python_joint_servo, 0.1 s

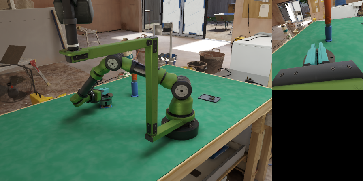R joints -40 63 -11 78 -100 111 -78, 478 69 91, 25 -96 -11, -97 -25 4, 11. Camera -605 806 596, 69 -62 -37, -67 -74 -3
arm.servo_j([-0.702, 1.095, -0.189, 1.361, -1.740, 1.936, -1.365])
arm.gripper.move(0.011)

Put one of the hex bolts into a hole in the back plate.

arm.servo_j([-0.726, 1.132, -0.215, 1.349, -1.760, 1.960, -1.368])
arm.gripper.move(0.000)
